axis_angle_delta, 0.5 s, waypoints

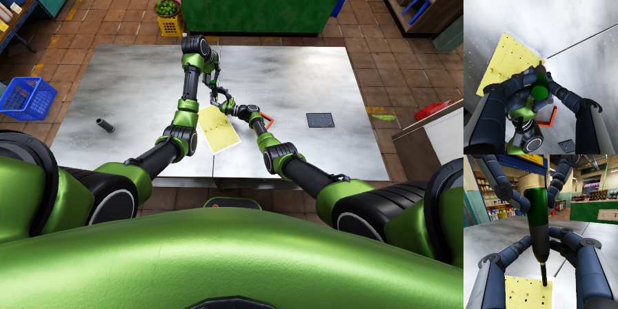R 711 129 882, 76 65 3, 65 -76 0, 23, tips 0 -21 144, 12 19 145, -12 19 146. L 717 135 942, 0 0 -100, 87 -49 0, 18, tips 0 19 143, 12 -14 144, -12 -19 145. Base. Camera 89 3 1577, 36 2 -93, 6 -100 0

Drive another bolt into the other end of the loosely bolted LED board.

right position: -0.1 0.0 -0.5; rotation: -0.66 -0.73 0.16 0.7; gripper: 0.9; thumb: 0.0 1.9 -0.7; index: 0.0 -1.4 -0.4; middle: 0.0 -1.4 -0.6
left position: 0.0 0.0 -0.3; rotation: 0.83 -0.50 -0.24 0.4; gripper: 0.4; thumb: 0.0 -2.6 -1.4; index: 0.0 1.7 -0.8; middle: 0.0 2.4 -1.0
base: 0.0 0.0 0.0
